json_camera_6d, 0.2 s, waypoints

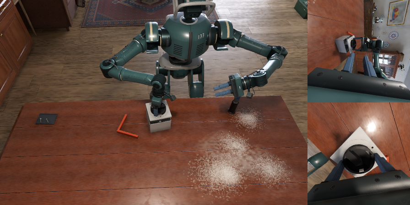R 26 30 1249, 0 64 77, -29 74 -61, 89. L 320 -55 1115, -93 28 23, -36 -78 -51, 27. Base. Camera 1121, -1 -64 -77
{"right": {"position": [0.026, 0.030, 1.249], "rotation": [0.956, 0.225, -0.190, -0.294, 0.736, -0.610], "gripper": 0.089}, "left": {"position": [0.320, -0.055, 1.115], "rotation": [-0.035, 0.562, -0.826, -0.363, -0.778, -0.514], "gripper": 0.027}, "base": [0.000, 0.000, 0.000]}

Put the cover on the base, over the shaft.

{"right": {"position": [0.027, 0.031, 1.252], "rotation": [0.956, 0.224, -0.190, -0.294, 0.736, -0.609], "gripper": 0.079}, "left": {"position": [0.320, -0.055, 1.115], "rotation": [-0.035, 0.562, -0.826, -0.362, -0.778, -0.514], "gripper": 0.027}, "base": [0.000, 0.000, 0.000]}
